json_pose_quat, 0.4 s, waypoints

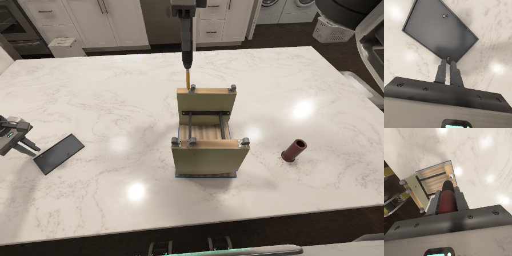R 541 -22 1109, 0 0 -100, 99 -14 0, 30. L 431 534 803, -1 -4 -100, -96 28 0, 11. Base. Head -4 53. Camera 114 -5 1307, 60 -4 -80, -7 -100 0
{"right": {"position": [0.541, -0.022, 1.109], "rotation": [0.001, -0.755, -0.655, 0.001], "gripper": 0.030}, "left": {"position": [0.431, 0.534, 0.803], "rotation": [0.017, 0.600, -0.800, 0.013], "gripper": 0.011}, "base": [0.000, 0.000, 0.000], "head": [-0.069, 0.923]}

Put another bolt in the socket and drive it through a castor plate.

{"right": {"position": [0.541, -0.022, 1.108], "rotation": [0.001, -0.756, -0.655, 0.000], "gripper": 0.020}, "left": {"position": [0.434, 0.542, 0.790], "rotation": [0.001, 0.600, -0.800, 0.004]}, "head": [-0.069, 0.922]}
